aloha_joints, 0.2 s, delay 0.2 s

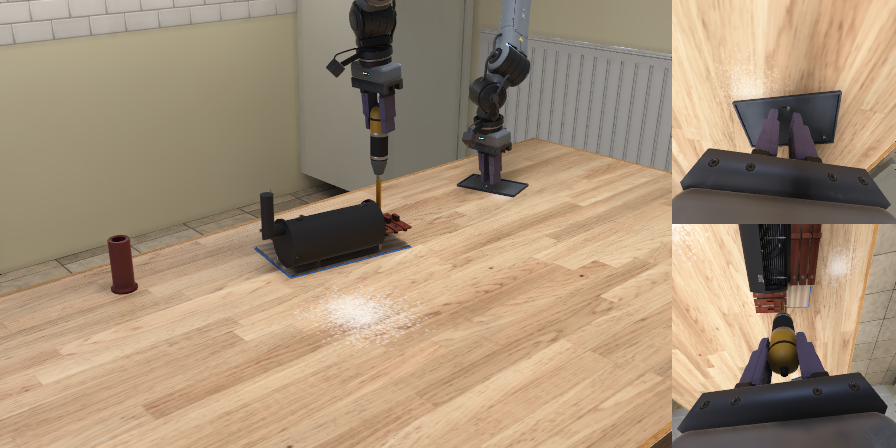R joints 80 38 -124 115 -49 -21 70, 328 -157 244, 0 12 -99, -100 0 0, 35. L joints 31 38 -90 80 -42 -42 -154, 285 248 31, 2 13 -99, -100 2 -1, 19. Torso joints 663. Base. Camera 1435 -1183 647, -71 59 -38, 64 77 -1
[0.541, 0.657, -1.576, 1.397, -0.738, -0.739, -2.687, 0.20, 1.404, 0.658, -2.166, 2.015, -0.854, -0.369, 1.223, 0.38, 0.663, 0.000, 0.000, 0.000]

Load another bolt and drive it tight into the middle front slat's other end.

[0.541, 0.657, -1.577, 1.396, -0.737, -0.740, -2.688, 0.20, 1.399, 0.657, -2.167, 2.011, -0.849, -0.371, 1.218, 0.00, 0.663, 0.000, 0.000, 0.000]
